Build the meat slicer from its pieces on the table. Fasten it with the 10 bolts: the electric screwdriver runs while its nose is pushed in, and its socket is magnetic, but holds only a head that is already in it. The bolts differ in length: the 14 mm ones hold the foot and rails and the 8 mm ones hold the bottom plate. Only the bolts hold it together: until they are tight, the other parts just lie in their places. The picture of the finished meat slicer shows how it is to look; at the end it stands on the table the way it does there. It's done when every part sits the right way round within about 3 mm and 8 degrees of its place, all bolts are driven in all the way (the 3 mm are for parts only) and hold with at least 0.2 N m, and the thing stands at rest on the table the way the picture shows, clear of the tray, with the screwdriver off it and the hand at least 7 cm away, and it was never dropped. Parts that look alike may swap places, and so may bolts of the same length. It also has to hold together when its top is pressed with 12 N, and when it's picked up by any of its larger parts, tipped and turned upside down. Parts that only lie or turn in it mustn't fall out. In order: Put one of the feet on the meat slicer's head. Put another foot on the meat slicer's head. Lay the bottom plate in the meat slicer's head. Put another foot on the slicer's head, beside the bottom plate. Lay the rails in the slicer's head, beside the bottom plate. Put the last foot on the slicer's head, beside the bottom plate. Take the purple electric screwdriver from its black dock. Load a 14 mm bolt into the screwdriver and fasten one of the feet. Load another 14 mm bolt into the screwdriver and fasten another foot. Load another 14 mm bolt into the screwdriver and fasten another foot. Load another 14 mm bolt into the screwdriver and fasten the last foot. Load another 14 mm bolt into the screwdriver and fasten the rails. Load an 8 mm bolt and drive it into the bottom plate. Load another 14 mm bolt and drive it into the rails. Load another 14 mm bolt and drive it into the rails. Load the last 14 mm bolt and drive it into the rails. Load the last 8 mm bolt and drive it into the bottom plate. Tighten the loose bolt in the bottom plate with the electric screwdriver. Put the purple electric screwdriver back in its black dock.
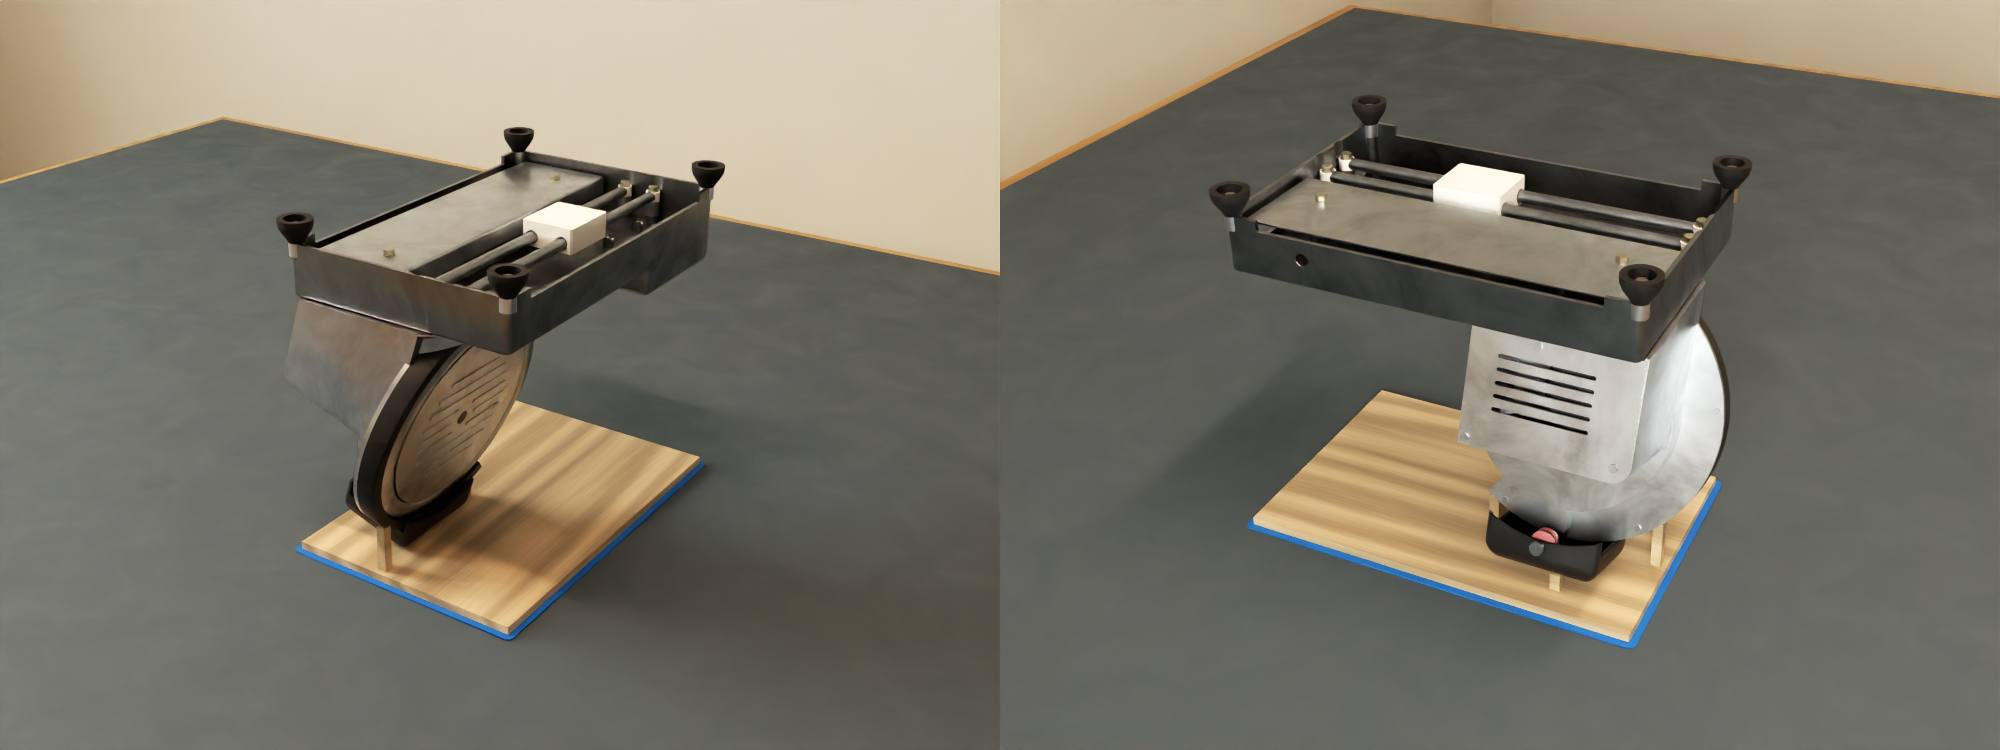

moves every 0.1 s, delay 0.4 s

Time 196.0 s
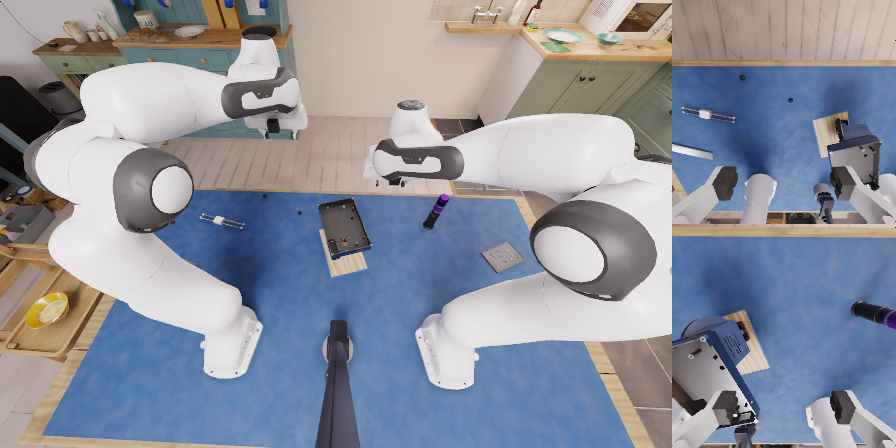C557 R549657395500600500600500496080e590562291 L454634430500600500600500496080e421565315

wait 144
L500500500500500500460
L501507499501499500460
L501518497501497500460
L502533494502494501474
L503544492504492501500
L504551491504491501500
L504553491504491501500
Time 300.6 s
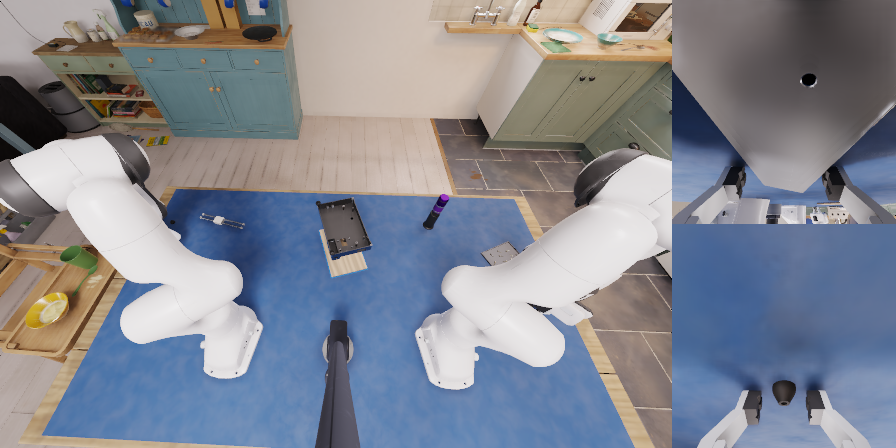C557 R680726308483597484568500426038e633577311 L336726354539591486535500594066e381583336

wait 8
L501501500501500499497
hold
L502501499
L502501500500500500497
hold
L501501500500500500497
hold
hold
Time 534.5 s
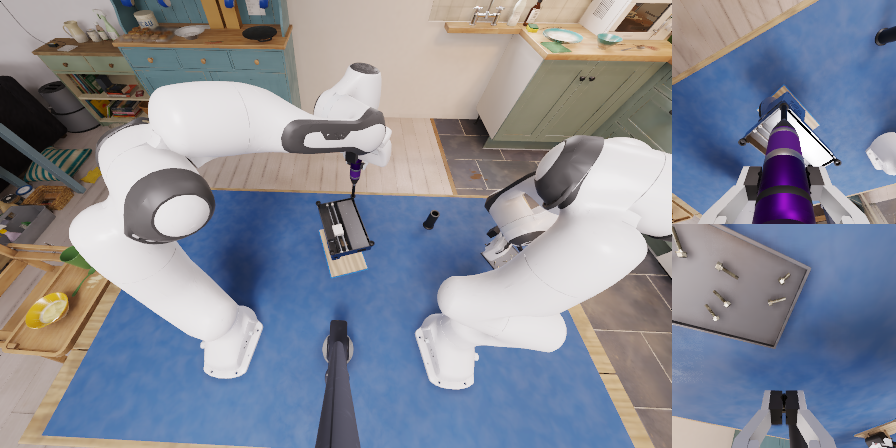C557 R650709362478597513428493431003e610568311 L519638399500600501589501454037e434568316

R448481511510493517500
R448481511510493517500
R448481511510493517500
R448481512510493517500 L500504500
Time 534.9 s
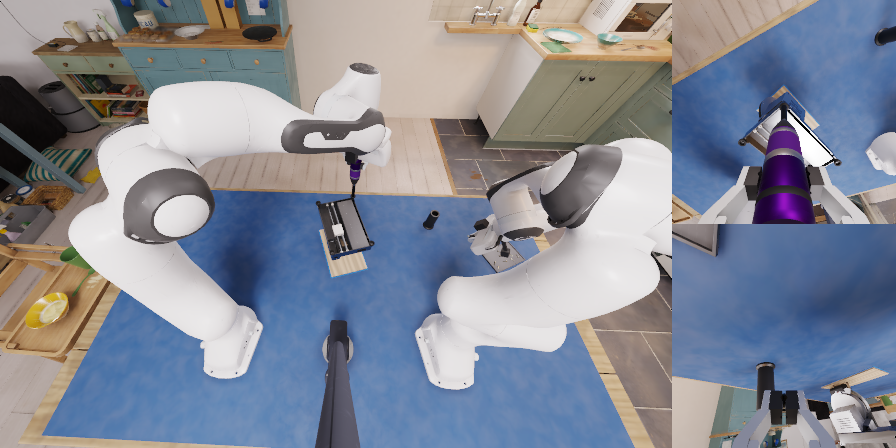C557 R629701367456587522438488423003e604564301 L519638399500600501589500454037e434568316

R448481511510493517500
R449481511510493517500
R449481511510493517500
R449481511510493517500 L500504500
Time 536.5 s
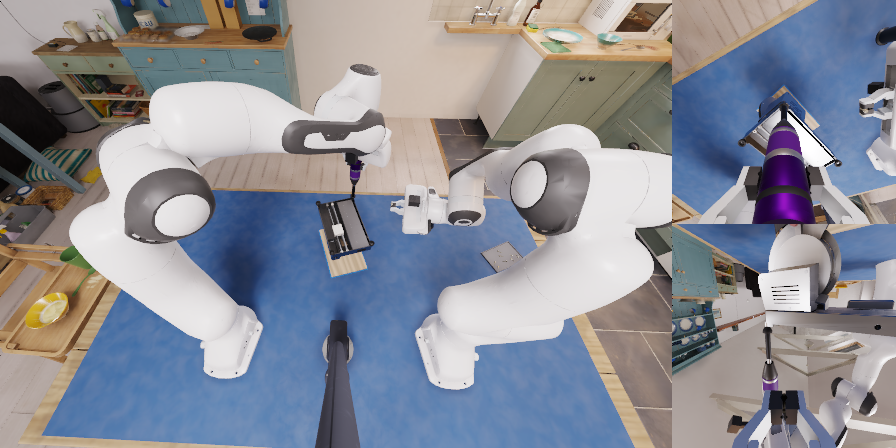C557 R551671384403509521479499402003e596565309 L519639399500600501589501454037e434568316

hold
hold
hold
hold
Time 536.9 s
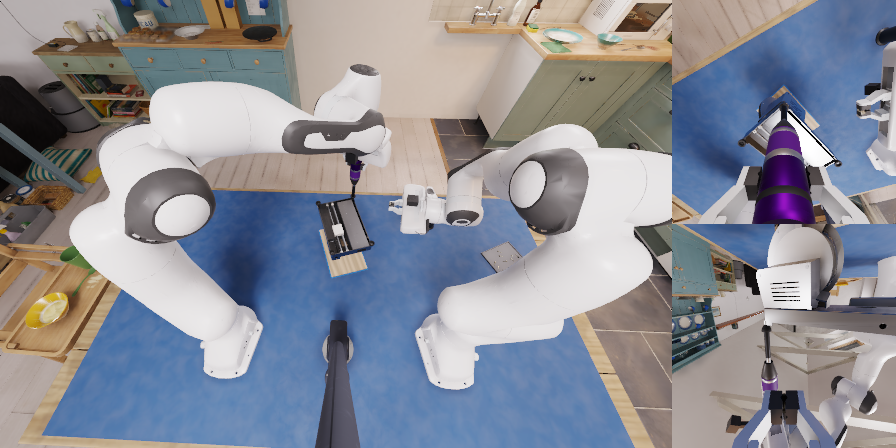C557 R550671384403508521479499402003e596565309 L519639399500600501589501454037e434568316

hold
hold
hold
hold
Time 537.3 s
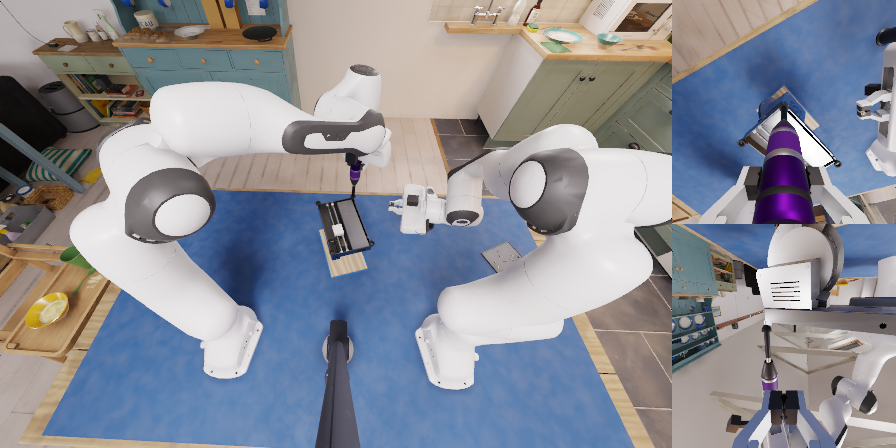C557 R550671384403508521479499402003e596565309 L519639399500600501589501454037e434568316

hold
hold
hold
L500501499
L500499499
L500499500
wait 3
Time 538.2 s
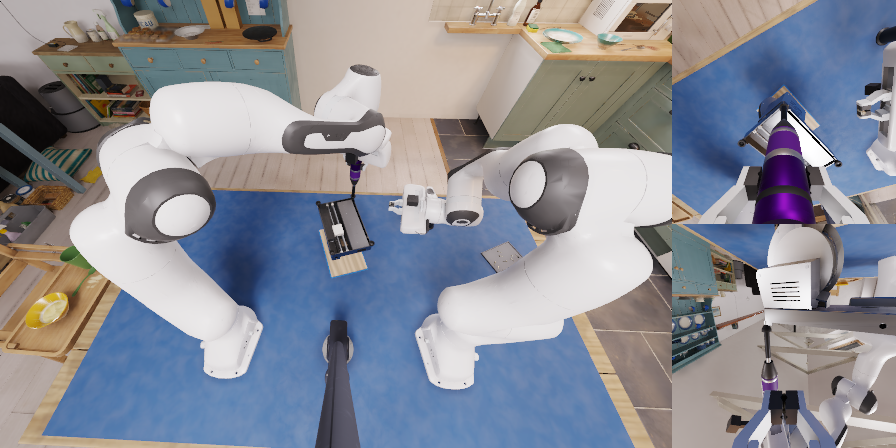C557 R550671384403508521479499402003e596565309 L519639399500600501589501454037e434568316

hold
hold
hold
hold
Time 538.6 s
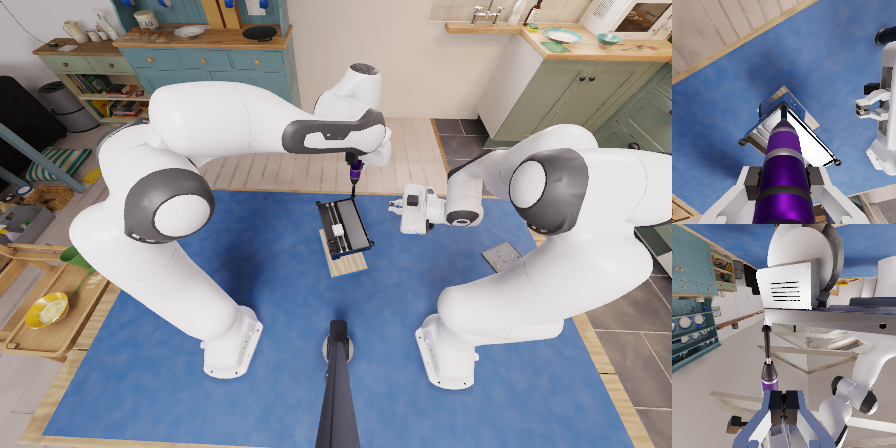C557 R550671384403508521479499402003e596565309 L519638399500600501589501454037e434568316

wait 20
L500499500
L500492500
L501481499
L507469496
L516465493
L529470487
L540477482
L547484478
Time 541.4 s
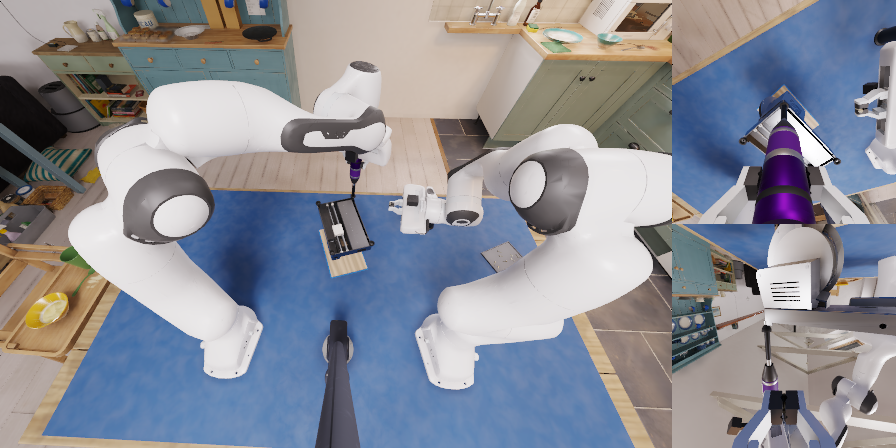C557 R550671384403508521479499402003e596565309 L519636399500600501589500454037e433567316

L548489478
L545497479
L539506482
L525515489
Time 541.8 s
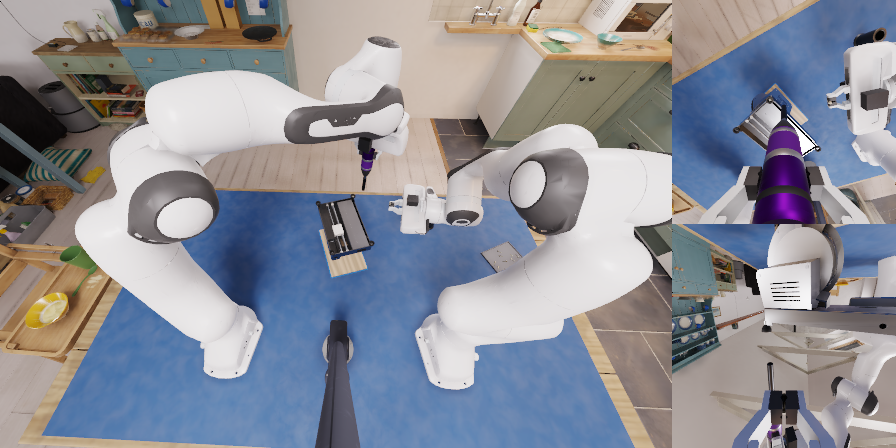C557 R550671384403508521479499402003e596565309 L530623394500600501589500454037e437569317

L512518495
L502512499
L500505500
R500499500
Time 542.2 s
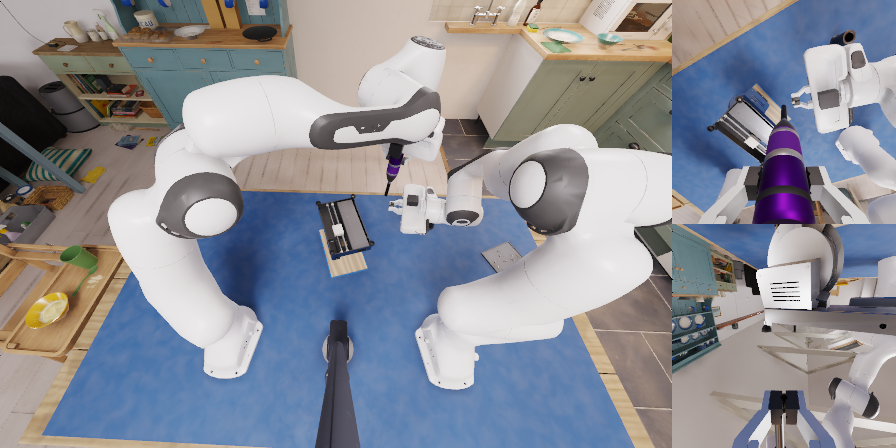C557 R550671384403508521479499402003e596565309 L548622386499600501589501454037e446574322

hold
hold
hold
hold
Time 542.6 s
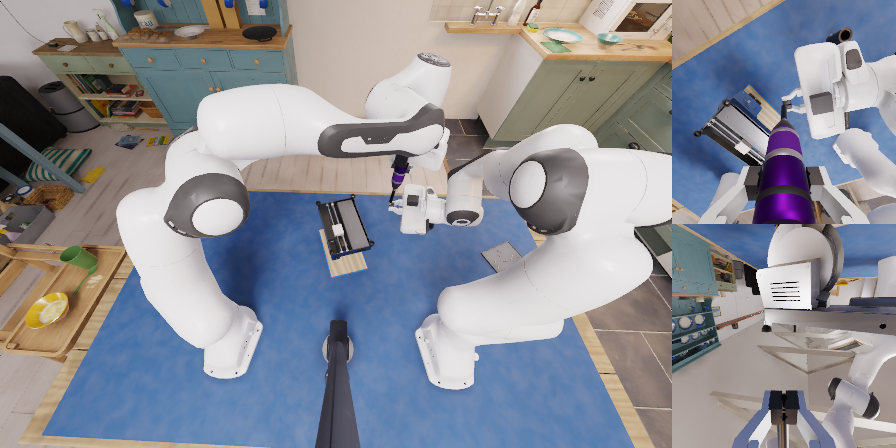C557 R550671384403508521479499402003e596565309 L551627384500600501589500454037e447575323

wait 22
L499500499
L499501498
L499502499
L500502500
L500501500
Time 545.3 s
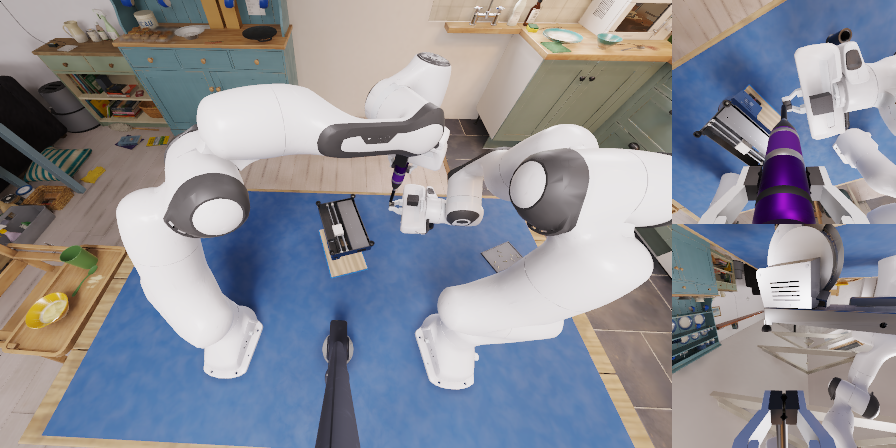C557 R550671384403508521479499402003e596565309 L551627384500600501589500454037e447575323

L500501500
L500502500
L500504500
L500504500
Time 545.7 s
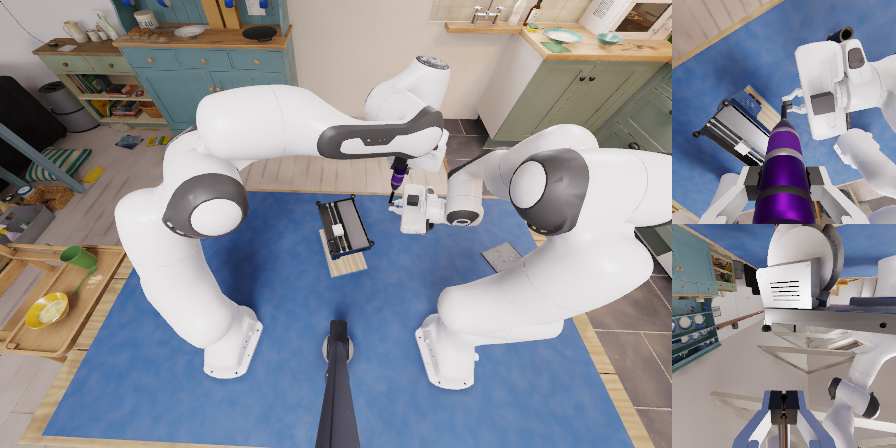C557 R550671384403508521479499402003e596565309 L551629384500600501589500454037e447575322

L500504500
L500505500
L500505500
hold
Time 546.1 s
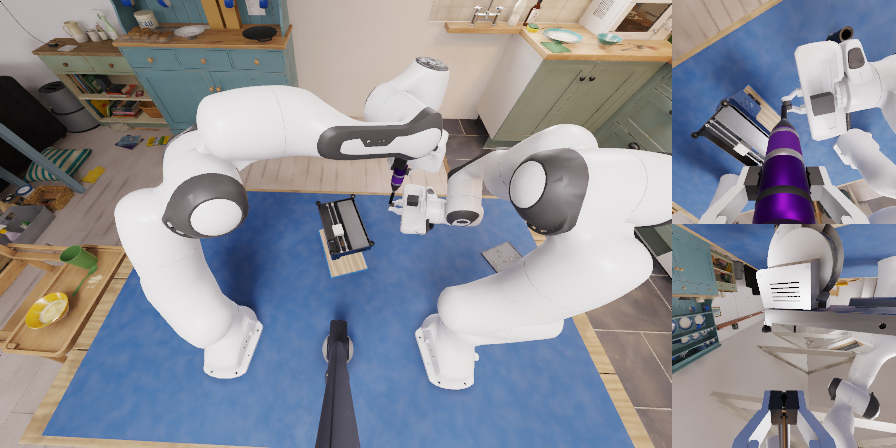C557 R550671384403508521479499402003e596565309 L551629384500600501589500454037e447575322

hold
L499502500
L500500500
L500499500
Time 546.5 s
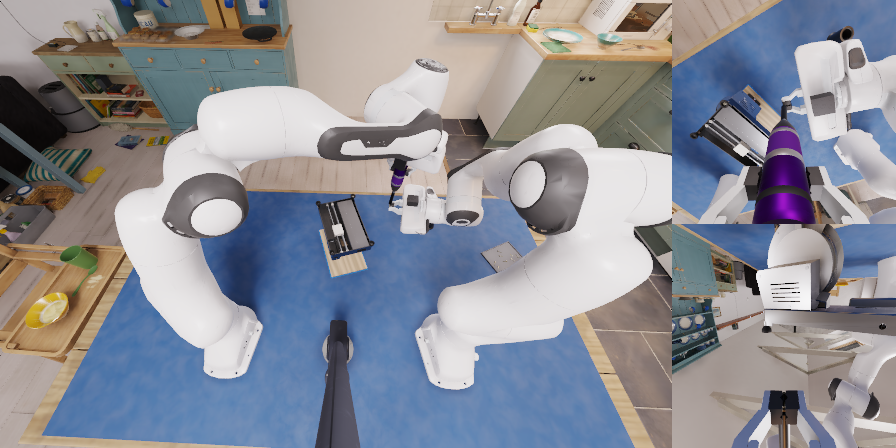C557 R550672384403508521479499402003e596566309 L551630384500600501589500454037e447575322

L500500500
hold
L500500500
hold
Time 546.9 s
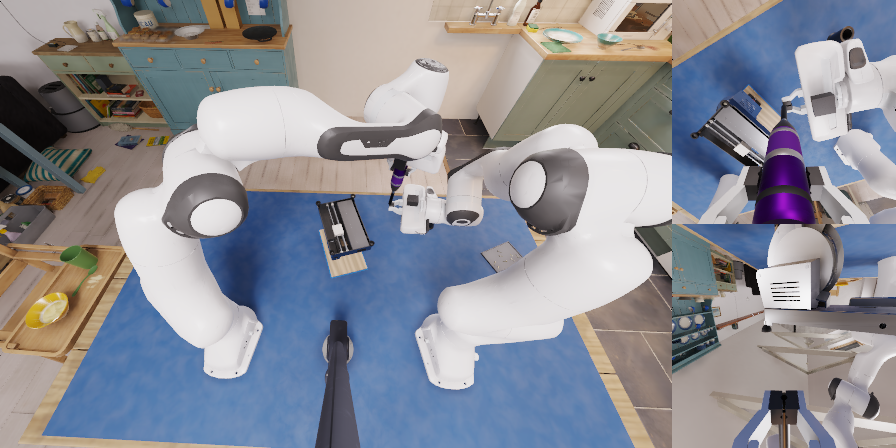C557 R550671384403508521479499402003e596565309 L551630384500600501589500454037e447575322

hold
hold
hold
hold
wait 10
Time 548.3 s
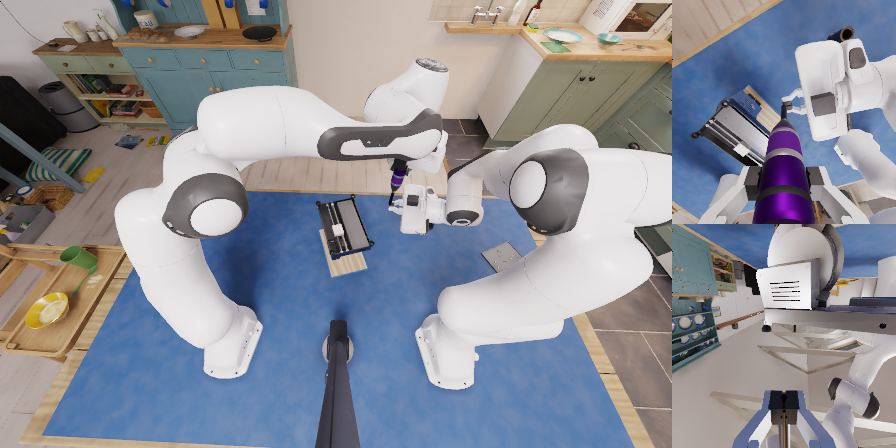C557 R550671384403508521479499402002e596565309 L551630384500600501589500454037e447575322

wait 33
R500500500500500500520
hold
hold
R500500500
R503500499 L500495499
R512501497 L498486496
R524502495500500497500 L495478489
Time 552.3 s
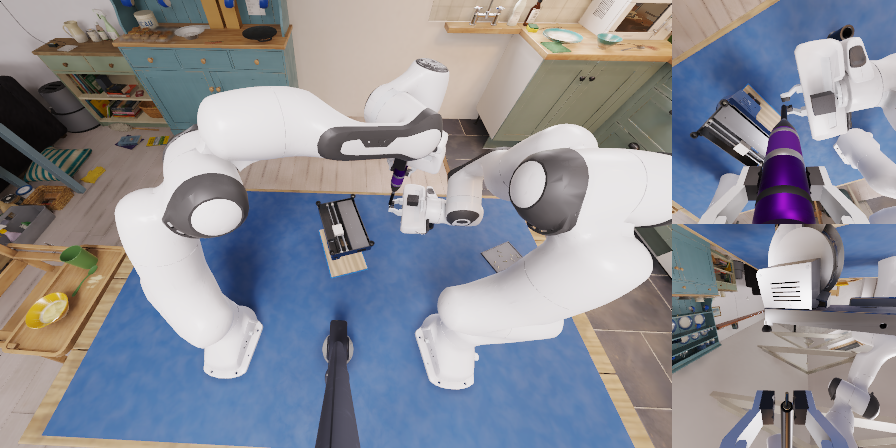C557 R550671384403508521479499402022e596565309 L551630384500600501589500454037e447575322

R538505494498500491500 L488478476
R547508493497500486478 L481484463
R552512492496500483500 L477492456
R554515491496500482500 L476497453
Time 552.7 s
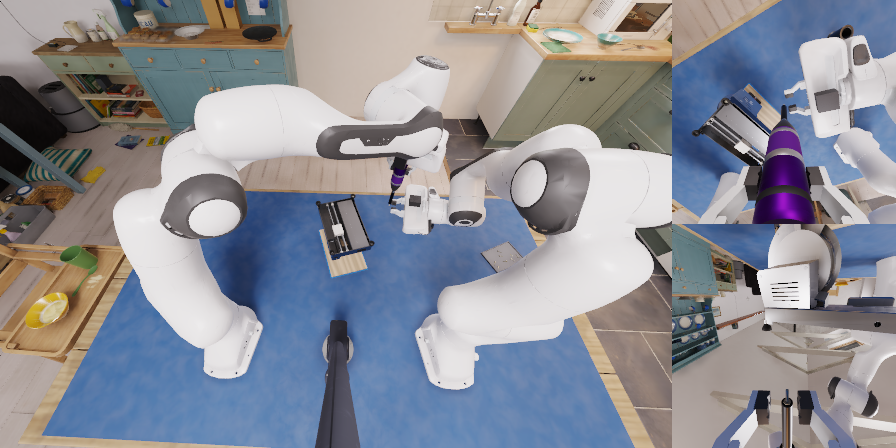C557 R553671383403508521479499402022e597565309 L550627383500600501589500454037e447574322

R555516492495501481500 L476502453
R555517493495501481500 L478507455
R555518493496500481500 L481516462
R555519492496500481500 L485523471
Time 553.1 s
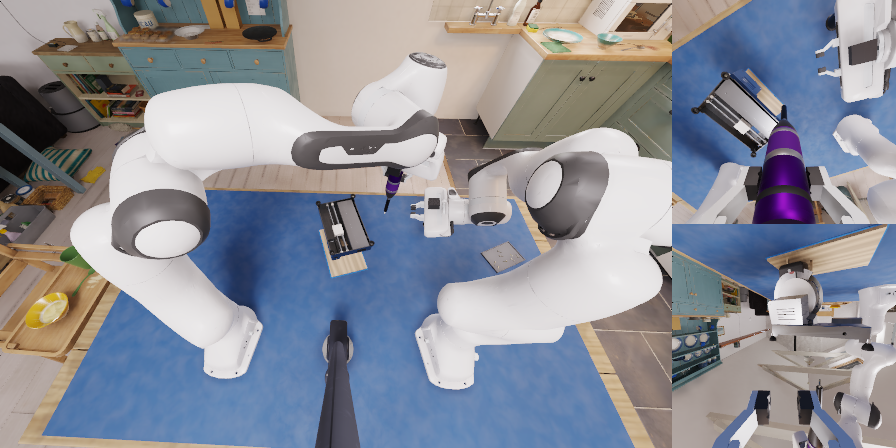C557 R573675380406528520479499402015e599564303 L542622368501600501589500454037e438567311

R555519492496501481500 L492524485
R555519493495501481500 L497519495
R556520493495501481500 L500510500
R555520492495500481500
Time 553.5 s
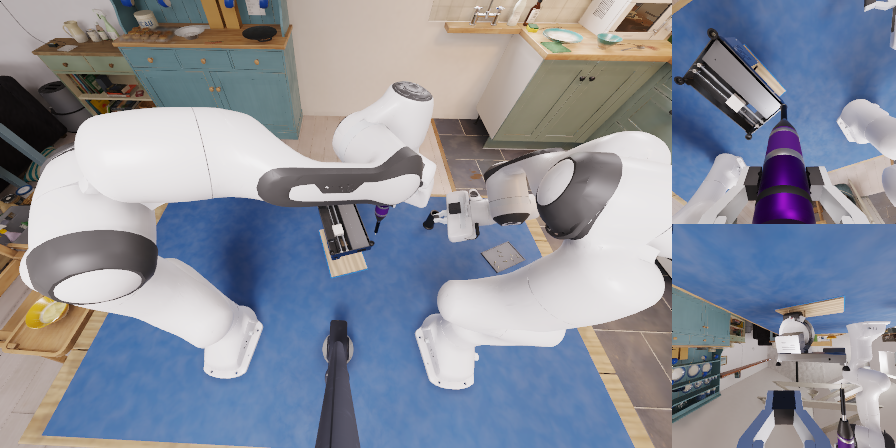C557 R595683376417552519477499403000e602563299 L534627350501600501589500454037e428563296

R555519492496500481500 L500498500
R555519493496501480500
R556519493496501480500
R555519493495501481500
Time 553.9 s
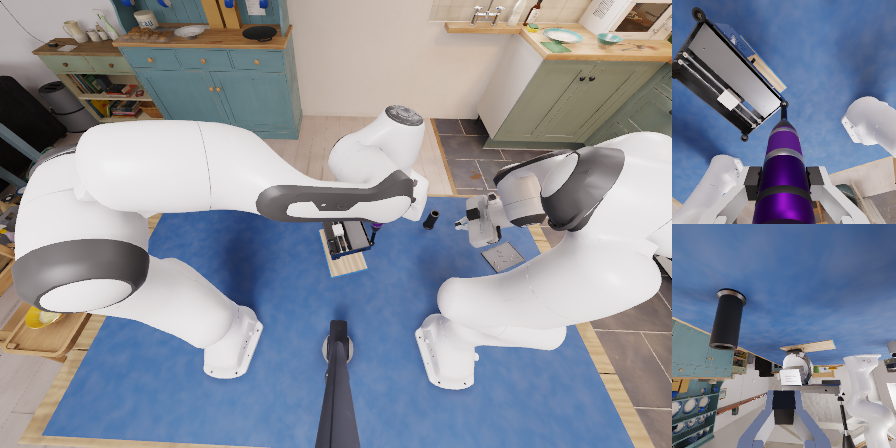C557 R618690373433572516476498403000e604564300 L532634348500600501589500454037e426563293

R555520492495501481500
R554522492496500481514
R553525492496500481512
R551528493496501480500
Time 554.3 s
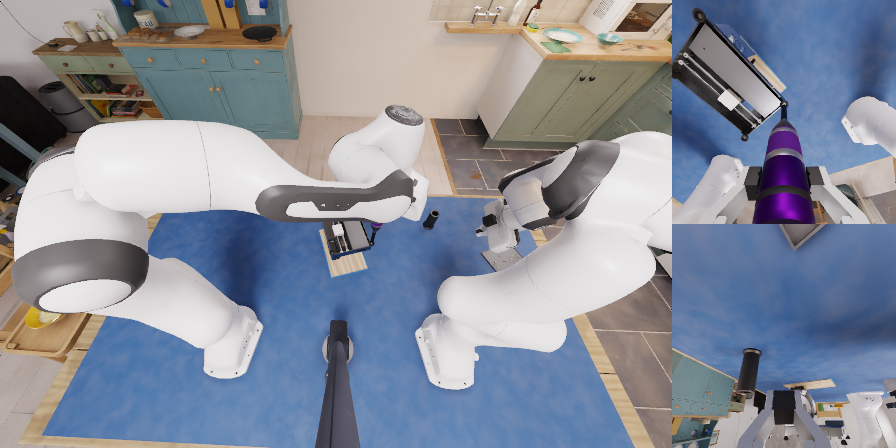C557 R641698370454588511475499403000e608565305 L532634348500600501589500454037e426563293

R546533494496501480500
R537536495496501483500
R521534497497500488500
R509526500498500492500
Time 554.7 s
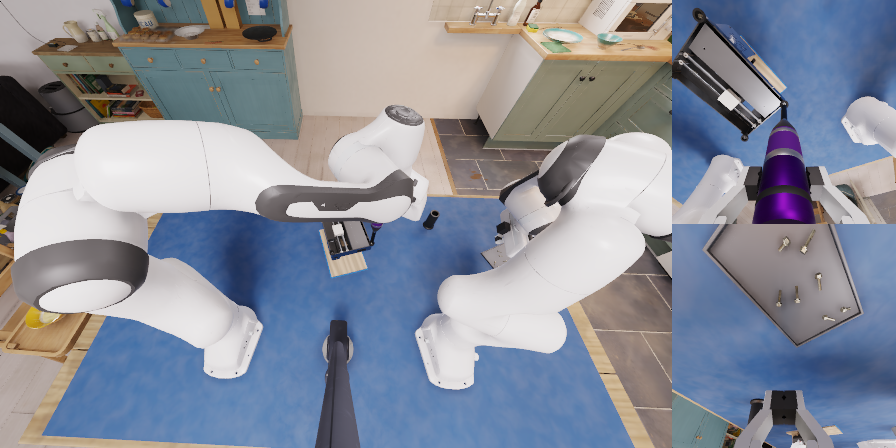C557 R663707366477597506474500403008e613569313 L532634348500600501589500454037e426563293

R502514501
hold
hold
hold
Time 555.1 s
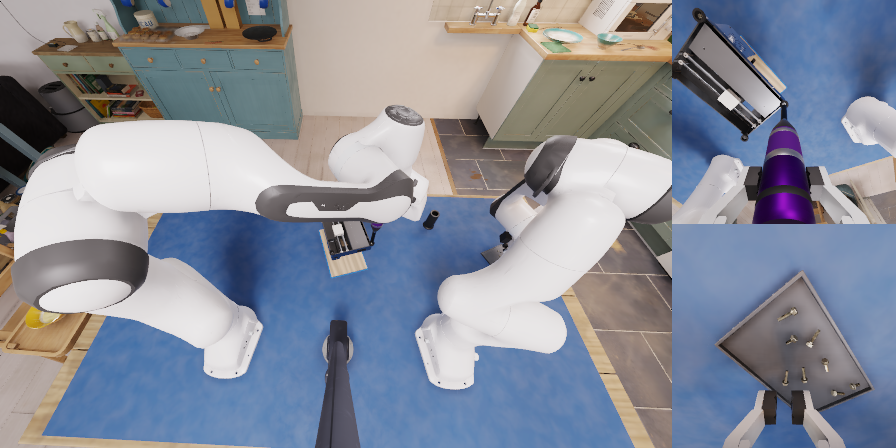C557 R675721365497600501473500404012e619578327 L532634348500600501589500454037e426563293

hold
hold
hold
hold
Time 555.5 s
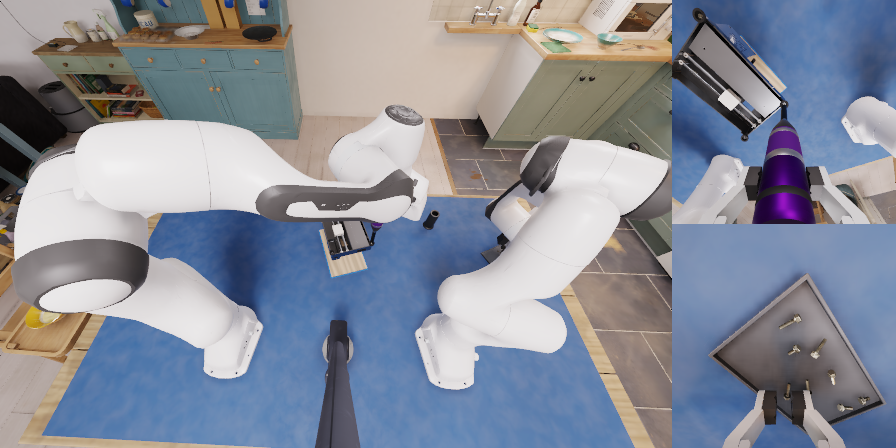C557 R676723365499600500473500404012e620580330 L532634348500600501589500454037e426563293

hold
hold
hold
hold
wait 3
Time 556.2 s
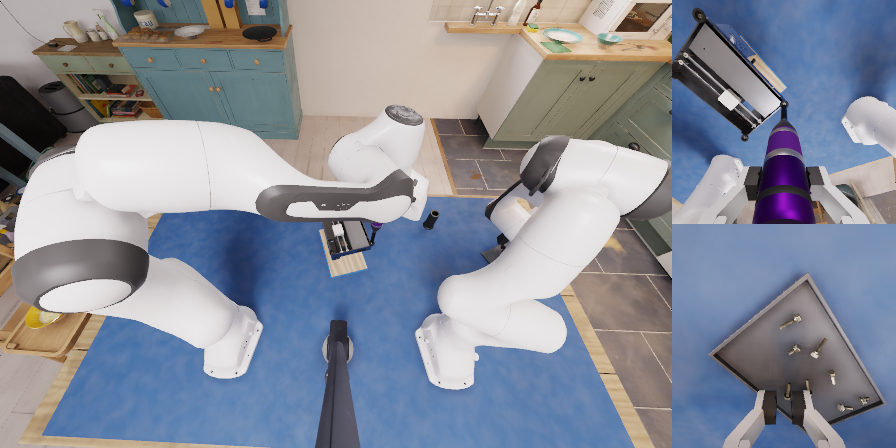C557 R676723365499600500473500404012e620580330 L532634348500600501589500454037e426563293

hold
hold
hold
hold
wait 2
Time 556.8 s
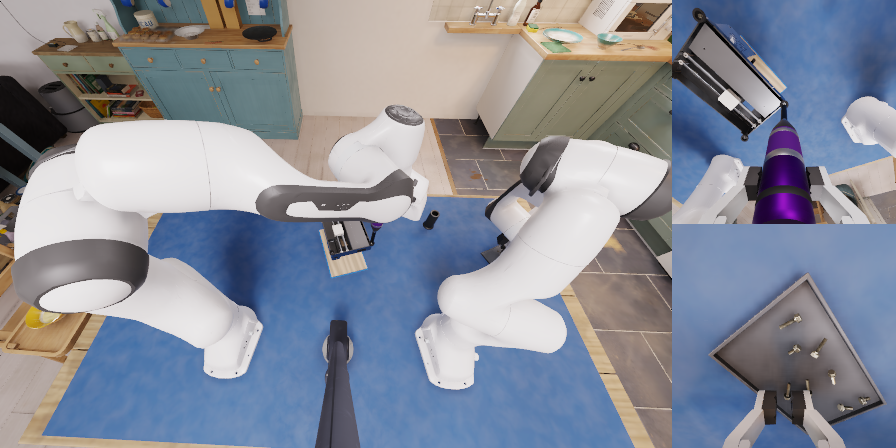C557 R676723365499600500473500404012e620580330 L532634348500600501589500454037e426563293

hold
hold
hold
hold
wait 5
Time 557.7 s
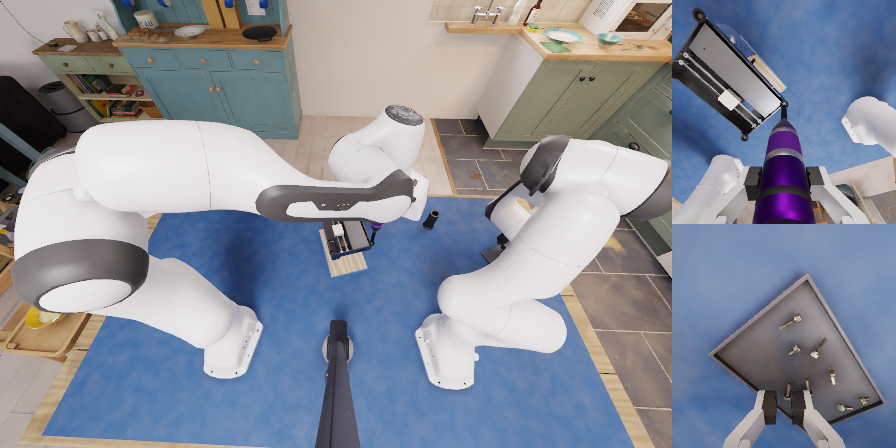C557 R676723365499600500473500404012e620580330 L532634348500600501589500454037e426563293

hold
hold
hold
hold
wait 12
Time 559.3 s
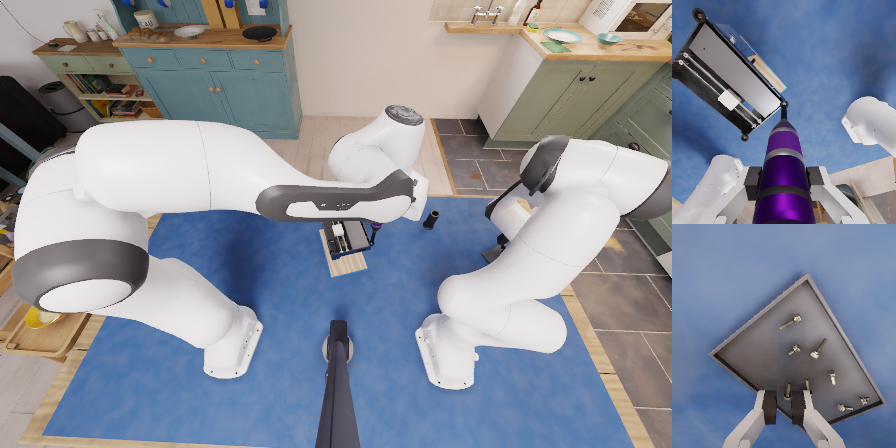C557 R676723365499600500473500404012e620580330 L532634348500600501589500454037e426563293

hold
R500502499 L501500500
R500505498 L501500500500500501500
R500507498 L501501500
R500505499
R500503499 L500501500
R500502500 L500502500
R500502500
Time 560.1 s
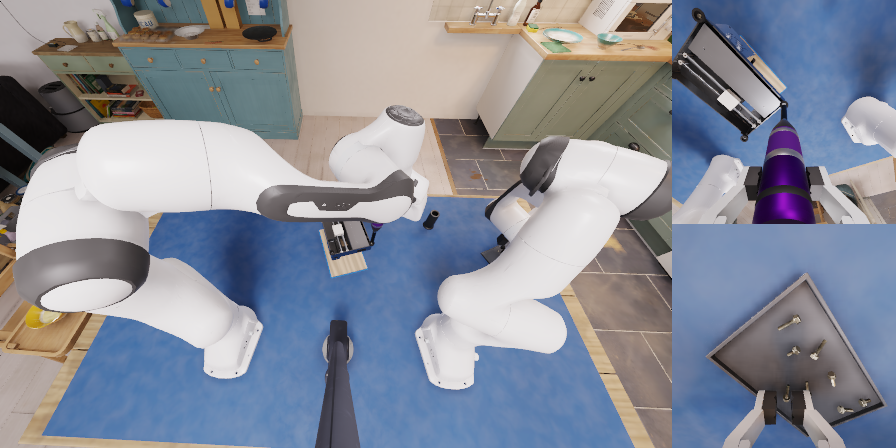C557 R676724364499600500473500404012e620581330 L532634348500600501589501454037e427563294

hold
hold
hold
hold
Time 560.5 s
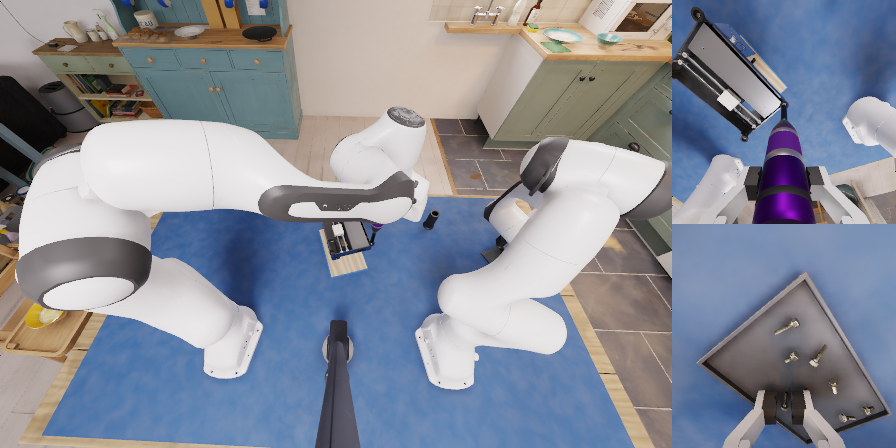C557 R676726364499600500473500404012e621582331 L532635348499600501589501454037e427563294

hold
Re496501504
hold
R500501501
hold
R500500500
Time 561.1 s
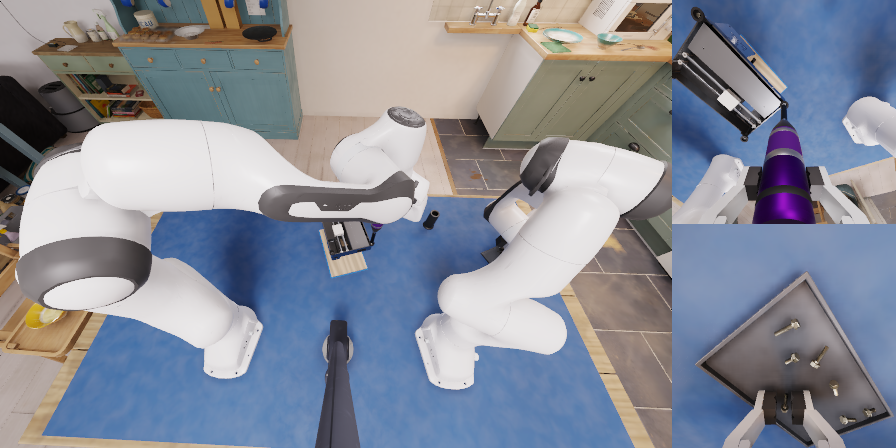C557 R676726364499600500473500404012e622582331 L532635348499600501589501454037e427563294

hold
R500500500
hold
hold
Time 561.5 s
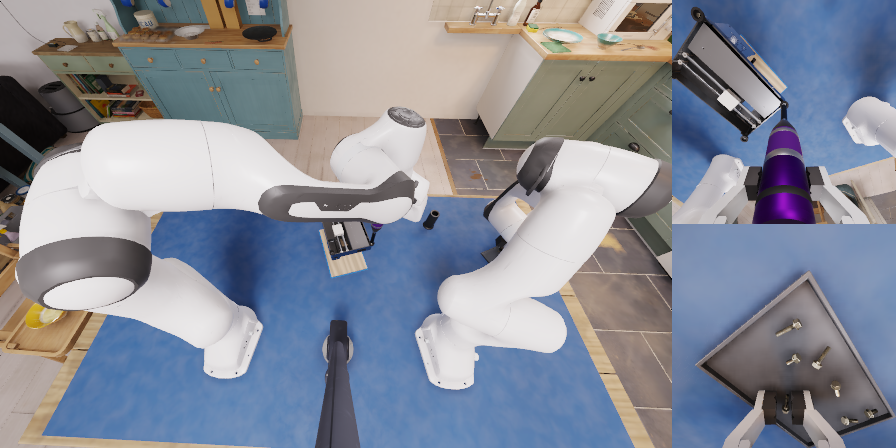C557 R676726364499600500473500404012e621582332 L532635348499600501589501454037e427563294

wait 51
R500500500500500500494 L500500500
L500498500
L500497500
L499497500
L499498500500500499500
hold
L500500500
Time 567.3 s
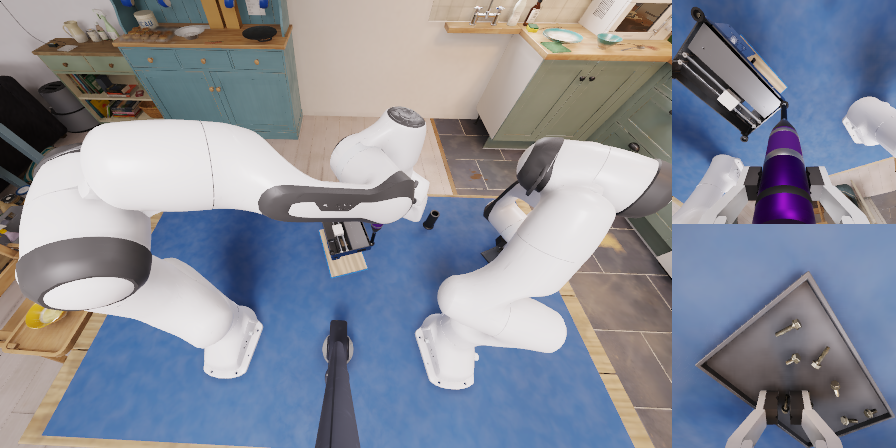C557 R676726364499600500473500404003e621582332 L532635348499600501589501454037e427563294

L500502500
L500502500
L500501500
hold
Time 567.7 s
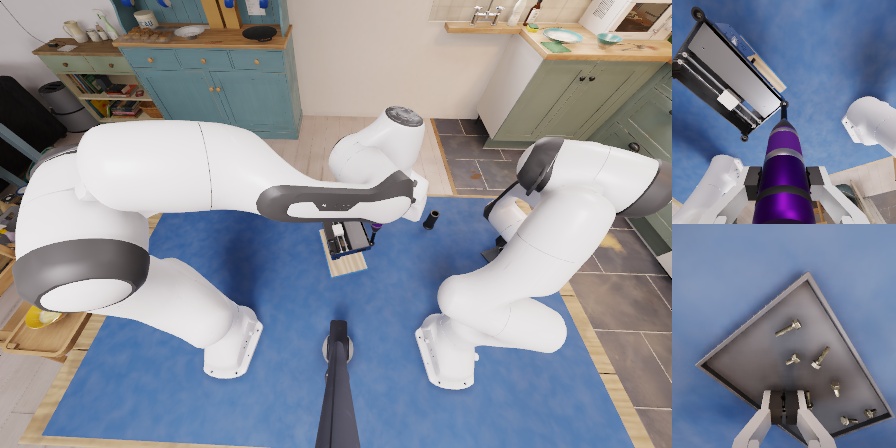C557 R676726364499600500473500404003e621582332 L532634348500600501589500454037e426563293

hold
hold
hold
hold
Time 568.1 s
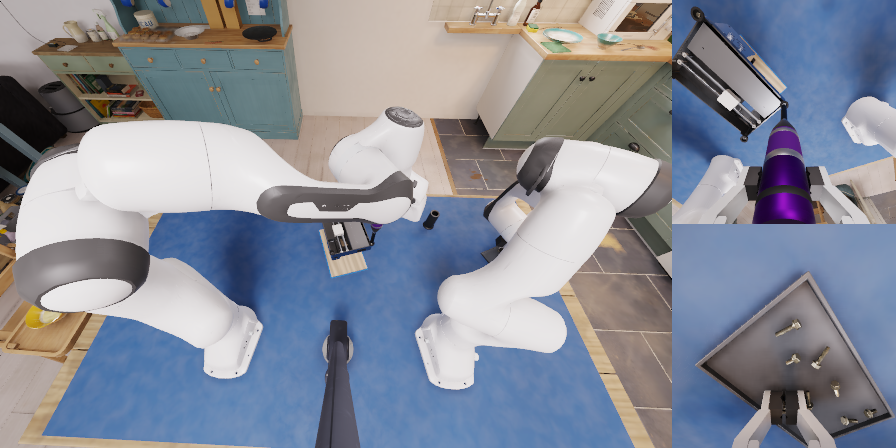C557 R676726364499600500473500404003e621582332 L532635348500600501589500454037e426563293

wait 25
L500500500
L500498500
L500497500
hold
L501498500
hold
L501500500
L500501500
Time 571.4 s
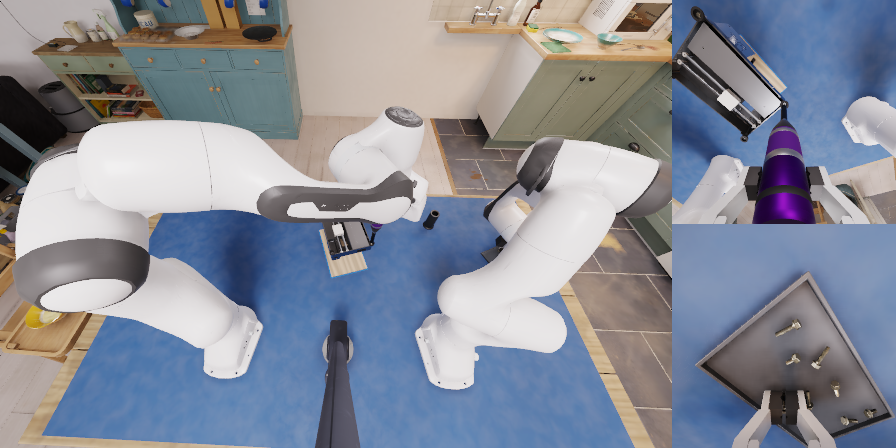C557 R676726364499600500473500404003e621582332 L532635348500600501589501454037e426563293

L500502500
hold
hold
hold
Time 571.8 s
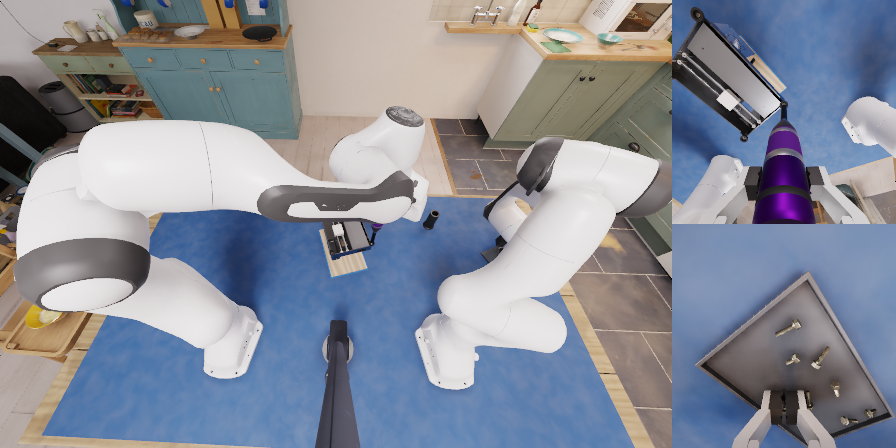C557 R676726364499600500473500404003e621582332 L532635348500600501589500454037e427563294

L500499500
hold
hold
hold
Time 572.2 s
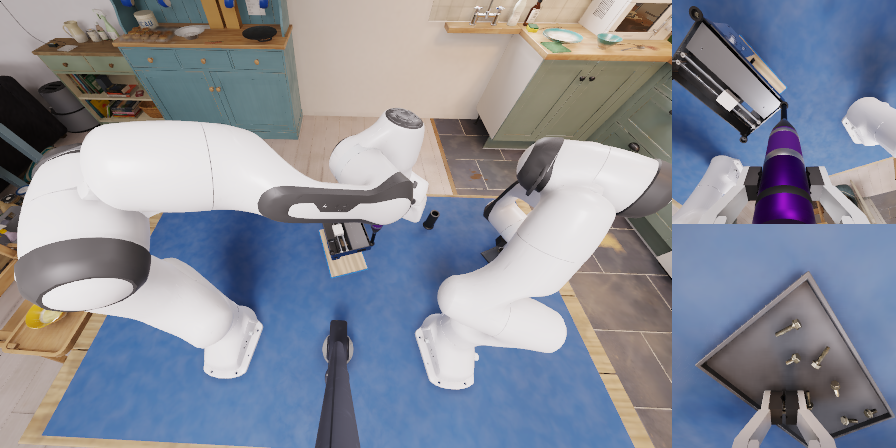C557 R676726364499600500473500404003e621582332 L532635348500600501589500454037e427563294

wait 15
L500500500
L500501500
L500502500
L500502500
L500502500
L500501500
hold
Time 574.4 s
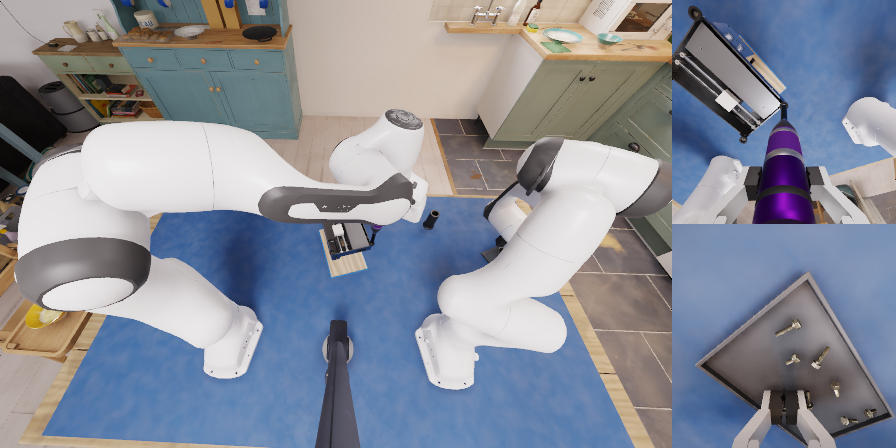C557 R676726364499600500473500404003e621582332 L532636348500600501589500454037e427563294

L500500500
hold
hold
hold
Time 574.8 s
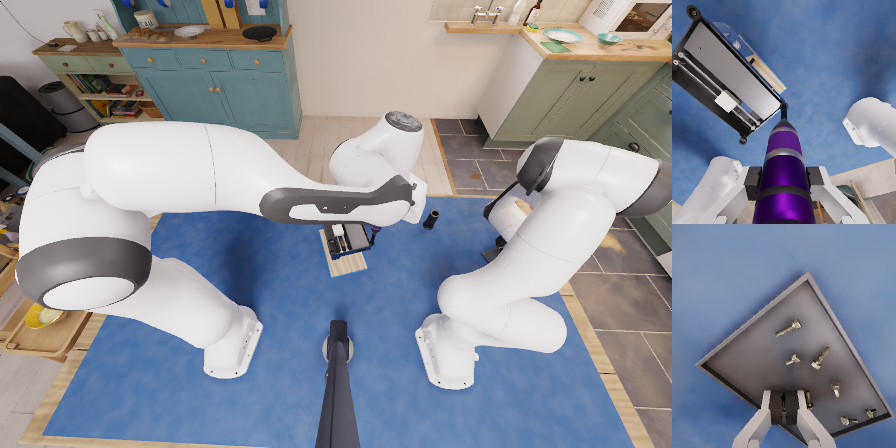C557 R676726364499600500473500404003e621582332 L532637348500600501589501454037e427563294

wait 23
R499493500500500501500 L500501500
R497482500500500502500 L500503500
R487471503502500507500 L500504500
R472466504503500513500 L500505500
R460467506504500516500
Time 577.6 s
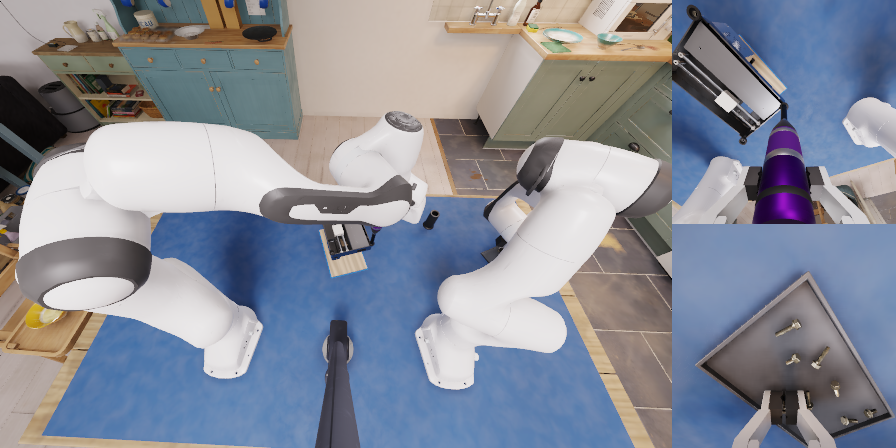C557 R676726364499600500473500404003e621582332 L532637348500600501589501454037e427563294

R452470507504499518500
R447475508504499519500
R445477509504499519500 L500504500
R444480509504499519500
